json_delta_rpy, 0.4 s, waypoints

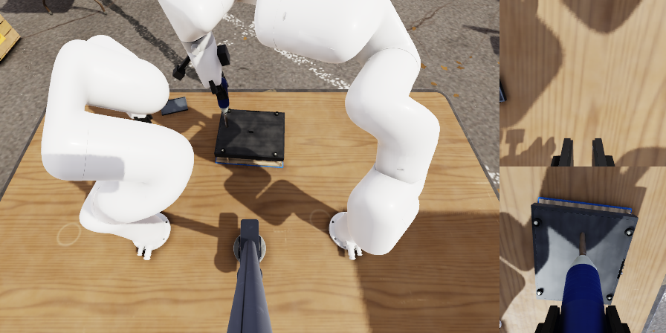R 420 84 289, 2 -24 -97, 100 4 1, 36. L 421 364 152, 1 0 -100, -100 -10 -1, 15. Head 0 63. Camera -97 0 788, 45 0 -89, 0 -100 0

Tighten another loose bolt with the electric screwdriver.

{"right": {"position": {"x": -75.1, "y": 2.7, "z": 0.7}, "rotation": {"roll": -0.1, "pitch": 0.3, "yaw": 0.0}, "grip": 0.00}, "left": {"position": {"x": 0.0, "y": -0.1, "z": 0.2}, "rotation": {"roll": 0.1, "pitch": 0.0, "yaw": 0.0}}, "head": {"pan": -0.1, "tilt": 0.0}}
